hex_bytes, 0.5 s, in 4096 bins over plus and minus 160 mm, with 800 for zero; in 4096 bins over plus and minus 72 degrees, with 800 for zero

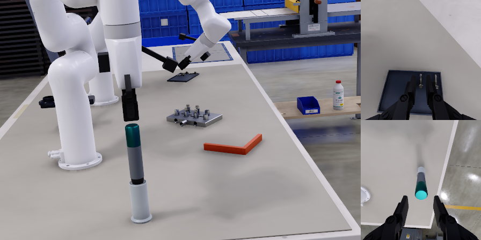R -131 323 1149, 0 100 0, 12 0 -99, 50. L -20 526 2523, -69 67 27, 37 1 93, 20. Camera 588, -2 30 95, 100 7 0

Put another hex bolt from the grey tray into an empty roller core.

7FE80180080080080070F79D8008618057FF7FBC77
